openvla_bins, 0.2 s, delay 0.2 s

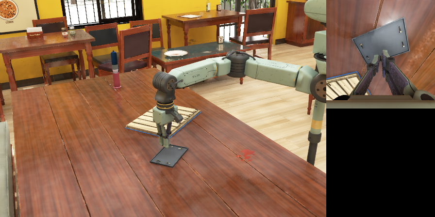R 10 129 1328, 1 91 41, -74 29 -61, 6. Base. Camera 690, -5 -92 -39

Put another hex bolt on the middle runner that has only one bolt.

132 123 140 127 173 147 1 128 128 128
